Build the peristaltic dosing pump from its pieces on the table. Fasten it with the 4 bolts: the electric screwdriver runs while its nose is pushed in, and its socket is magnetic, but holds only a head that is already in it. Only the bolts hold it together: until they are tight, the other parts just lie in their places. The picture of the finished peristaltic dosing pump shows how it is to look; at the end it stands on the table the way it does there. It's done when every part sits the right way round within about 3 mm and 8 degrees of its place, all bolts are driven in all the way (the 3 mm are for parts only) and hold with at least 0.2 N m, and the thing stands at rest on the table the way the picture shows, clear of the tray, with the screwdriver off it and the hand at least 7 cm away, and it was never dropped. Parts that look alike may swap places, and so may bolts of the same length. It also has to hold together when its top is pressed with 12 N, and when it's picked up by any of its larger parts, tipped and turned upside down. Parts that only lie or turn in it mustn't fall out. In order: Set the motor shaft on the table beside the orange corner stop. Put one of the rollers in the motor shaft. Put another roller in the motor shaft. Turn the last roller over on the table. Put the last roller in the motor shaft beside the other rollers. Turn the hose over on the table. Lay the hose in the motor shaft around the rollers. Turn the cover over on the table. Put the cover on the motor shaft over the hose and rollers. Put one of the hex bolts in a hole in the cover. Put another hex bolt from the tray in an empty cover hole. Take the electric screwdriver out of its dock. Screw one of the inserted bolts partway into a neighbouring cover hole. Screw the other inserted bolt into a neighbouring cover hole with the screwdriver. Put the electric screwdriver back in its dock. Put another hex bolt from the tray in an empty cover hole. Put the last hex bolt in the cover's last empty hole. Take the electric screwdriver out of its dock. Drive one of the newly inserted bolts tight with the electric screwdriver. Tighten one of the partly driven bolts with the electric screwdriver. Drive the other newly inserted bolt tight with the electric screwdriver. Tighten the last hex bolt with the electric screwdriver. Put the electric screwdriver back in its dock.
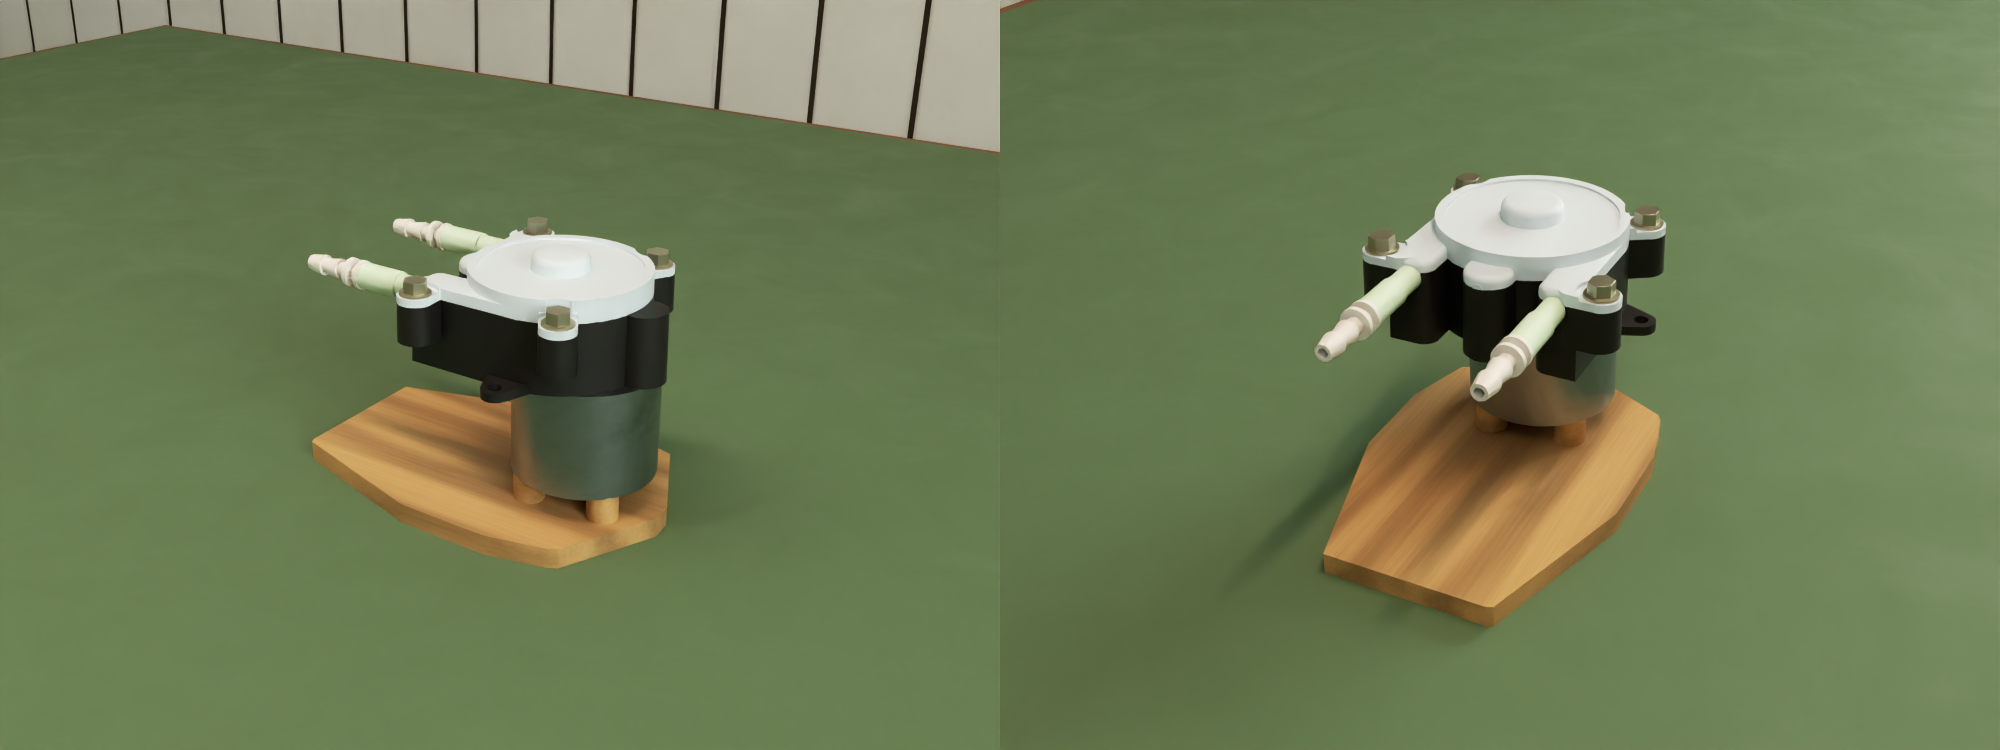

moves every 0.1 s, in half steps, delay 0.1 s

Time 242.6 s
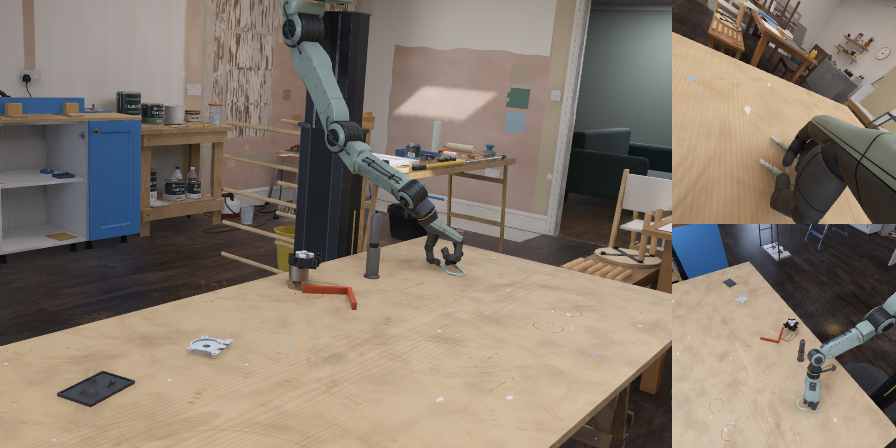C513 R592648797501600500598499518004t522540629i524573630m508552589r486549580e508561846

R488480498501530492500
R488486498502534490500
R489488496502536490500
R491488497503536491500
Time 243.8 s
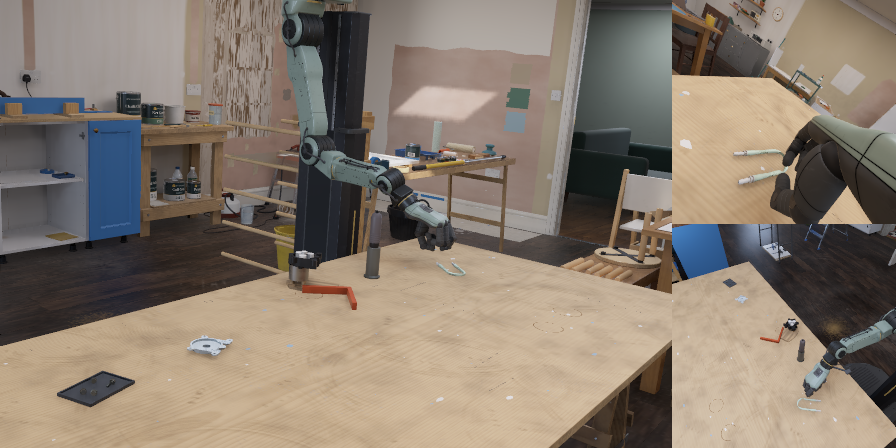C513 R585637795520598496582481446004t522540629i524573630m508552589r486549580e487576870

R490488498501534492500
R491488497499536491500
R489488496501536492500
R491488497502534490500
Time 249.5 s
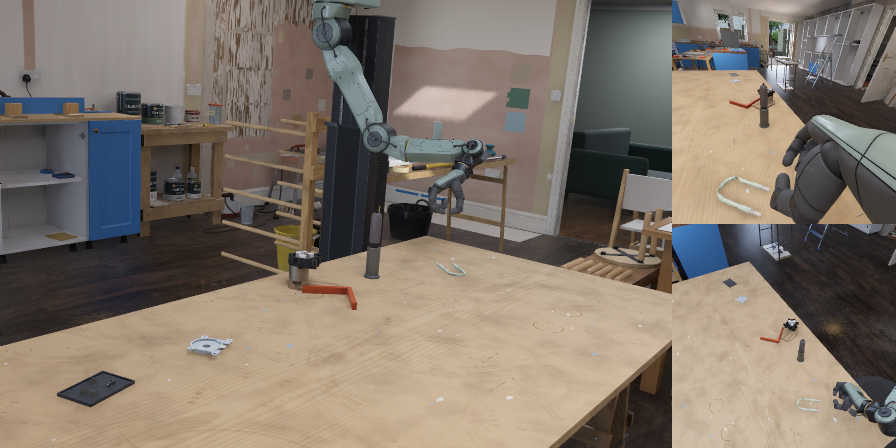C513 R596614820510586451402500480004t522540629i524573630m508552589r486549580e542564896

hold
R500504500
R500514500e500514500
R500528500e500530500
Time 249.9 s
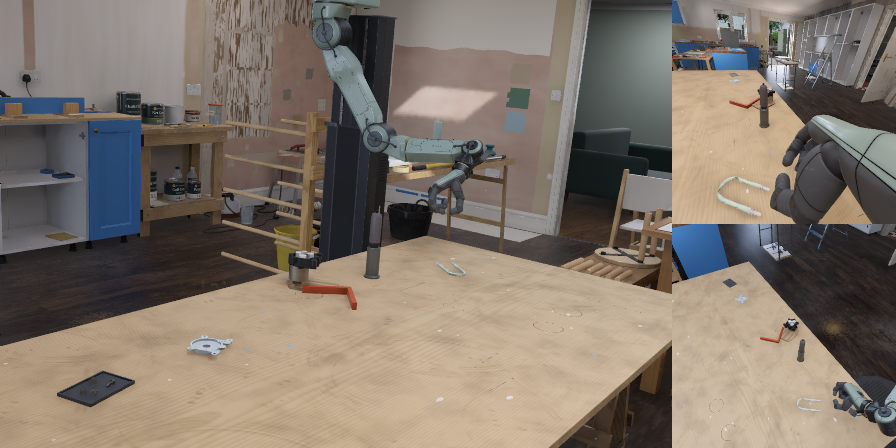C513 R596614820510586451402500480004t522540629i524573630m508552589r486549580e542564896

R500540500e500544500
R500548500e500552500
R500558500e500562500
R500562500e500570500
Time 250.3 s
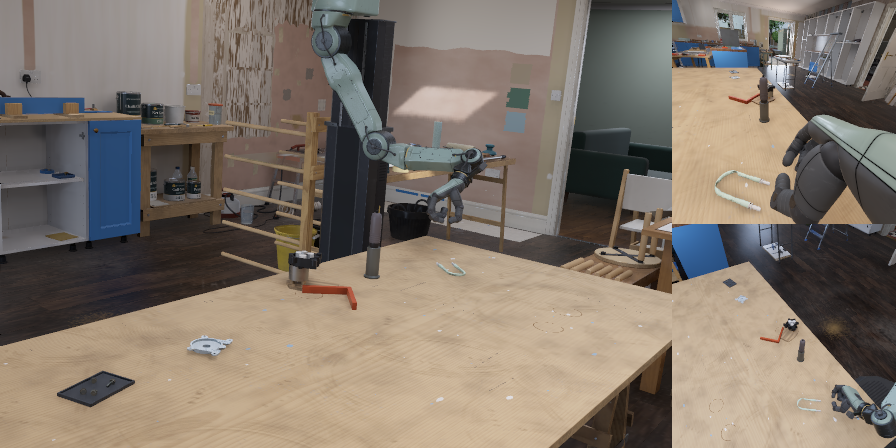C513 R596622820510586451402500480004t522540629i524573630m508552589r486549580e542572896

R500562500e500578500
R500560500e500582500
R500554500e503584499
R500544500e503580499
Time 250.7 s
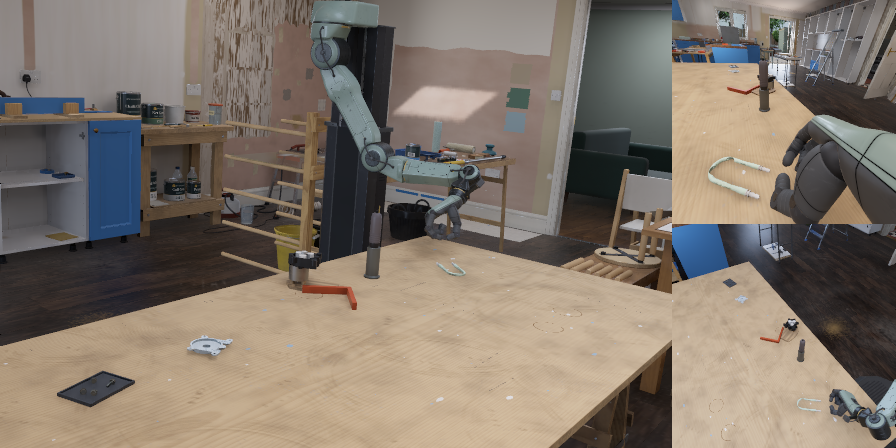C513 R595636820511586450402500480004t522540629i524573630m508552589r486549580e541582896

R502532501e503572499
R503518499e503556499
Re503536497
hold
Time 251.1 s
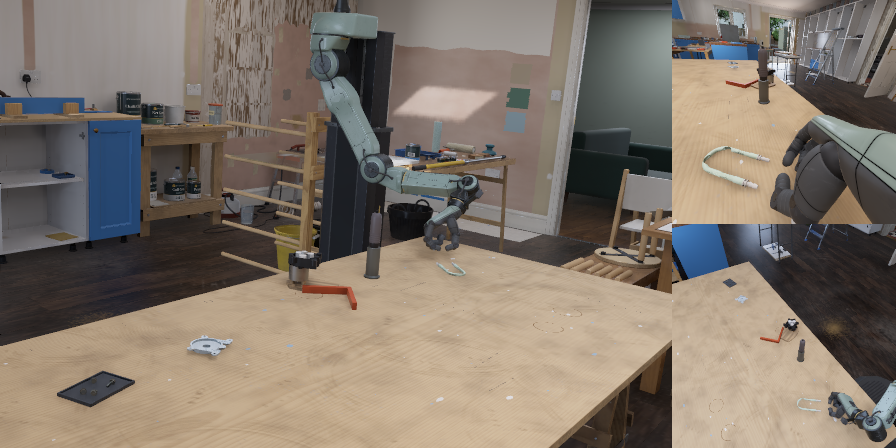C513 R595644821510586450402500480004t522540629i524573630m508552589r486549580e541592896

hold
hold
hold
hold
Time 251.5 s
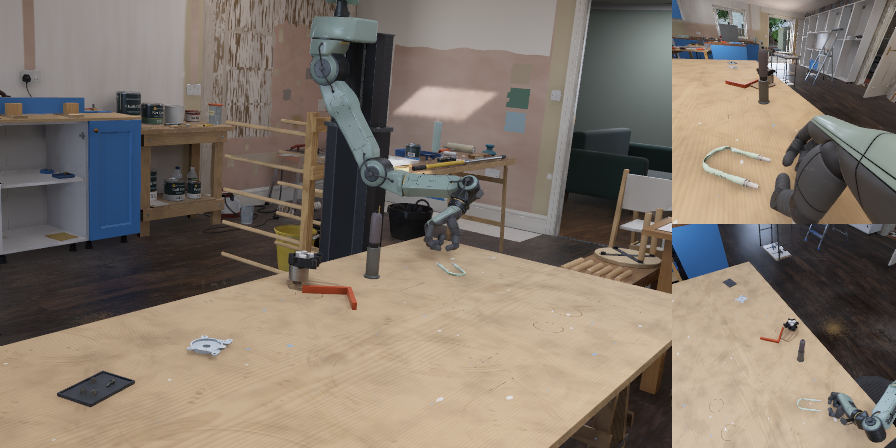C513 R596644820510586451402500480004t522540629i524573630m508552589r486549580e542594896

R507502492
R515502482
R522500474500502500500
R523498472
